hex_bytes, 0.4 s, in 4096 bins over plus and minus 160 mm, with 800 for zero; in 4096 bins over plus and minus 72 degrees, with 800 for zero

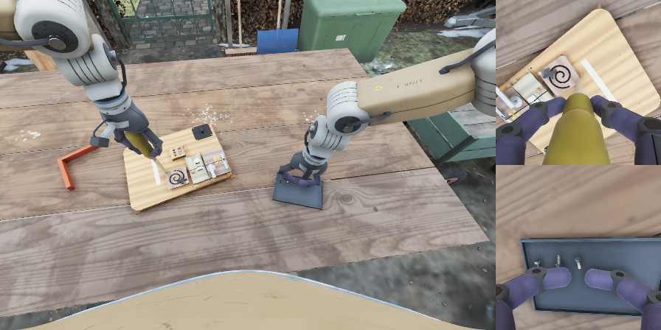R 147 568 301, -11 99 3, 95 11 -29, 12, tips 0 -15 130, 0 14 130. L -255 423 313, -1 100 -1, -98 -1 19, 21, tips 0 19 145, 0 -19 146. Base. Head 0 57. Camera 585, 0 84 54, 100 0 0

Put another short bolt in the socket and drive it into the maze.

800800800800800800E808008008008008008007B18037A580384C801F41800800800800800800800800800800800
